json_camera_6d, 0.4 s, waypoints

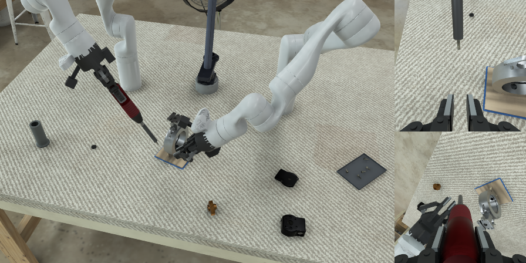R -227 -110 1032, 50 72 48, -35 -34 87, 35. L -48 62 1123, -66 36 66, 33 -65 68, 15. Camera 989, 0 -71 -70
{"right": {"position": [-0.227, -0.110, 1.032], "rotation": [-0.795, 0.602, -0.079, -0.347, -0.344, 0.872], "gripper": 0.035}, "left": {"position": [-0.048, 0.062, 1.123], "rotation": [-0.674, -0.668, -0.316, 0.327, -0.652, 0.684], "gripper": 0.015}}

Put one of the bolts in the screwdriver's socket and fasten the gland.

{"right": {"position": [-0.153, -0.182, 1.021], "rotation": [-0.636, 0.616, -0.465, -0.723, -0.265, 0.638], "gripper": 0.025}, "left": {"position": [0.067, 0.071, 1.134], "rotation": [-0.715, -0.686, -0.134, 0.419, -0.574, 0.703], "gripper": 0.015}}
